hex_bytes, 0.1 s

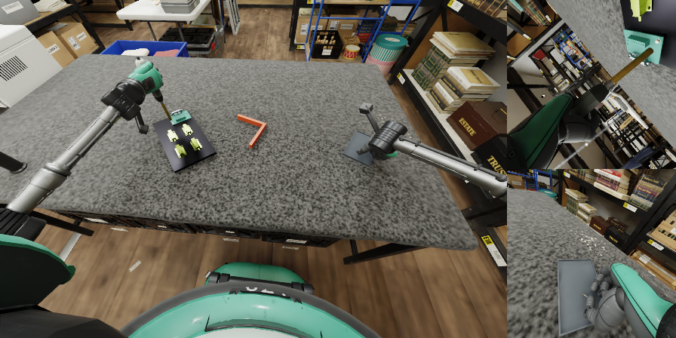R 392 496 401, -10 95 29, 94 0 33, 0, tips 18 35 107, 18 59 108, 6 43 74, -10 40 66, -21 39 60. L -377 306 589, -64 5 77, -77 -11 -63, 0, tips 34 -64 103, 20 -40 66, 6 -38 65, -10 -35 61, -22 -33 58. Base. Camera 510, -1 83 55, 100 1 0

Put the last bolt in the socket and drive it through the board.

8087FE832800800800FFF800800800800800800800800800800800800800800800800800800800800800FFF800800800800800800800800800800800800800800800800800800
